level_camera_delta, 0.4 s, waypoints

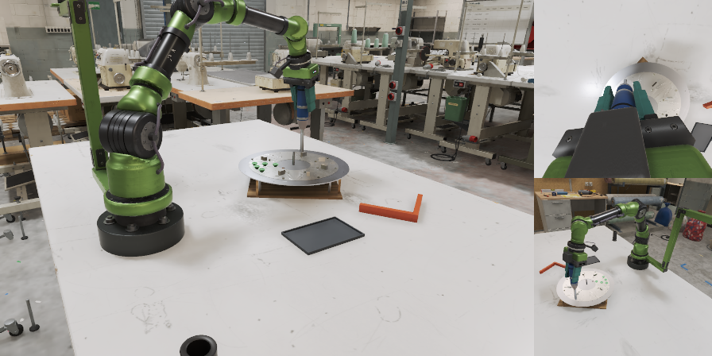R 114 205 1157, 18 96 21, 77 0 -64, 37. Camera 401, 0 35 94, 100 -1 0

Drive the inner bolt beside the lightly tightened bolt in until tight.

R500495500500500500464
